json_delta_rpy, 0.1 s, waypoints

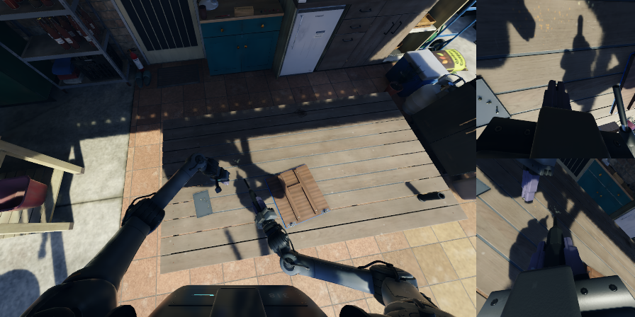R 302 -93 178, 81 34 -48, 59 -52 62, 28. L 423 68 89, -11 -30 -95, -2 -95 30, 2. Base. Head 0 69. Camera 216 0 1003, 36 0 -93, 0 -100 0

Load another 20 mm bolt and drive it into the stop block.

{"right": {"position": {"x": -44.3, "y": 52.9, "z": -19.9}, "rotation": {"roll": 2.1, "pitch": -4.5, "yaw": -2.1}, "grip": 0.00}, "left": {"position": {"x": 26.8, "y": -27.0, "z": 6.9}, "rotation": {"roll": -3.6, "pitch": 2.8, "yaw": 23.9}, "grip": 0.00}, "base": {"forward": -0.5, "left": 0.5, "turn_left": 0.0}, "head": {"pan": 0.6, "tilt": 0.0}}
